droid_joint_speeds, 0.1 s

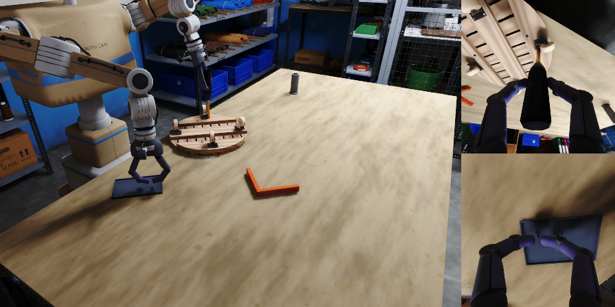R joints 94 4 -120 57 -69 8 -69, 503 -196 24, 10 -13 -99, -81 -58 0, 7, tips 0 -13 130, 0 12 131. L joints 122 36 -113 124 -77 3 112, 388 273 173, 24 10 -97, -44 90 -2, 26, tips 0 20 145, 0 -22 145. Torso joints 448. Base. Camera 1130 -748 606, -45 73 -51, 85 52 0

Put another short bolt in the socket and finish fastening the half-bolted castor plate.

[-0.02, -0.03, 0.01, 0.00, -0.04, -0.07, 0.13, 0.94, 0.000, 0.000, 0.000, 0.000, 0.000, 0.000, 0.00, 0.00, 0.00, 0.00, 0.00, 0.00, 0.00, 0.92, 0.000, 0.000, 0.000, 0.000, 0.000, 0.000, 0.000, 0.000, 0.000, 0.00]
